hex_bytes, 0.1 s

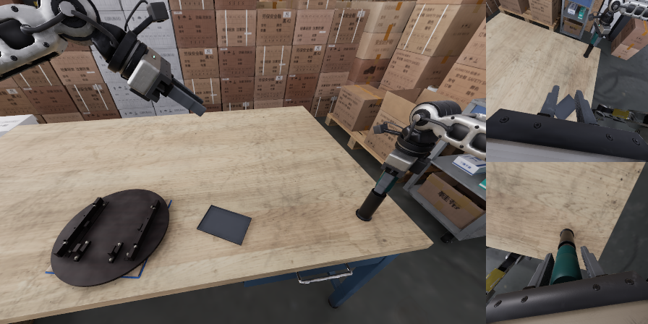R 400 393 373, -1 100 1, 79 0 62, 52. L -94 164 378, 68 70 21, 29 0 -96, 30. Base. Head 11 40. Camera 543, 0 64 77, 100 0 0

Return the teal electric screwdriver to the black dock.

8067FD781800800800877800800800800800800B93800800800800800
